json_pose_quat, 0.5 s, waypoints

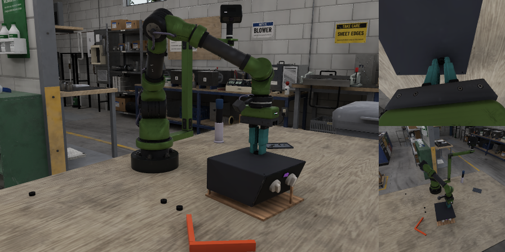R 392 24 127, 0 -1 -100, -100 0 0, 16. Camera 821 -805 378, -62 76 -20, 77 64 0
{"arm": {"position": [0.392, 0.024, 0.127], "rotation": [0.001, 0.708, -0.706, 0.002], "gripper": 0.016}}

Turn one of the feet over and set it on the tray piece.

{"arm": {"position": [0.384, 0.034, 0.152], "gripper": 0.013}}
